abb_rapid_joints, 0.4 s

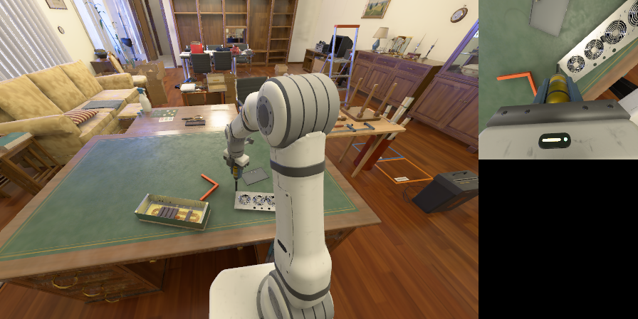R joints -11 19 112 0 49 -121, 522 91 164, 0 0 -100, -74 -67 0, 32. Torso joints 430. Base. Camera 7 140 709, 74 -9 -66, -12 -99 0
MoveAbsJ [-11.2,19.5,112.1,-0.1,48.7,-121.0], vmax, fine, tool0;
g_MoveTo 32.5;
Set_torso [430.0];
Set_base [0.0,0.0,0.0];

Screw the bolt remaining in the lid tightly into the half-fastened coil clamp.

MoveAbsJ [-11.0,20.0,112.4,-0.1,47.9,-121.2], vmax, fine, tool0;
g_MoveTo 0.0;
Set_base [-0.1,0.0,0.0];
